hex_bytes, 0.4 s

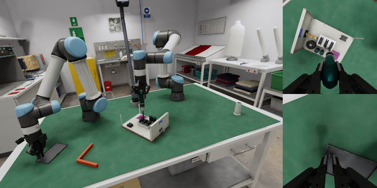R -623 561 577, 1 99 -12, -7 12 99, 12. L -28 366 851, -2 100 -2, -96 -1 27, 30. Camera 1360, -3 38 92, 100 8 0

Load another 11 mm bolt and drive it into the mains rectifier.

801801800800800800DBF801800808800800800C44
